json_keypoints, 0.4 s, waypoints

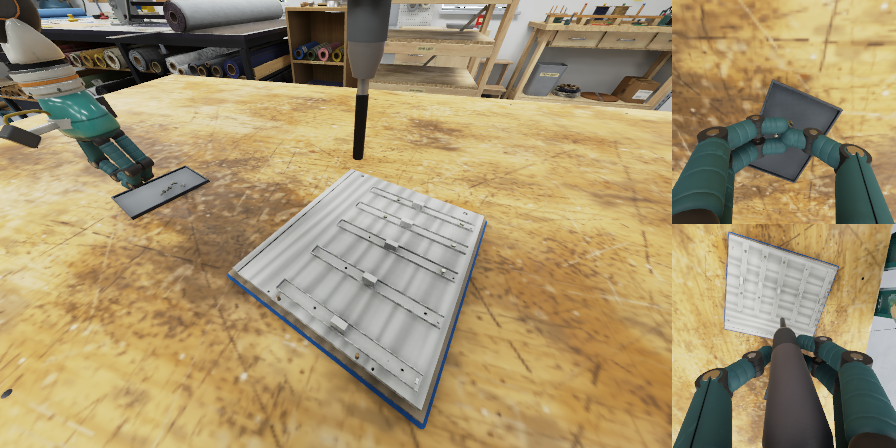R 412 58 291, -4 2 -100, -100 5 4, 21, tips 0 -19 143, 12 21 146, -12 18 146. L 417 458 41, 0 -7 -100, 5 100 -7, 0, tips 0 6 128, 12 -4 130, -12 -4 130. Base. Head 15 45. Camera 187 21 276, 68 18 -71, 26 -97 0
{"right": {"points": [416.4, 55.4, 410.7, 431.9, 57.4, 290.0, 391.2, 59.3, 291.7], "thumb": [0.0, -18.5, 143.5], "index": [11.5, 20.6, 145.6], "middle": [-11.5, 18.1, 145.7]}, "left": {"points": [417.6, 466.9, 160.3, 417.6, 468.0, 39.8, 416.7, 448.1, 41.3], "thumb": [0.0, 5.5, 128.4], "index": [11.5, -4.3, 129.9], "middle": [-11.5, -3.8, 129.6]}, "base": [0.0, 0.0, 0.000], "head": [0.263, 0.786]}

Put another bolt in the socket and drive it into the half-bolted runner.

{"right": {"points": [416.1, 55.5, 411.7, 423.9, 57.8, 291.3, 398.4, 59.0, 292.4], "thumb": [0.0, 5.4, 131.5], "index": [11.5, -1.4, 136.6], "middle": [-11.5, 2.5, 139.7]}, "left": {"points": [417.6, 440.8, 163.7, 420.6, 418.9, 45.3, 410.9, 402.0, 49.9], "thumb": [0.0, 3.7, 127.3], "index": [11.5, -3.7, 129.4], "middle": [-11.5, -2.1, 128.7]}, "base": [0.0, 0.2, 0.000], "head": [0.261, 0.785]}
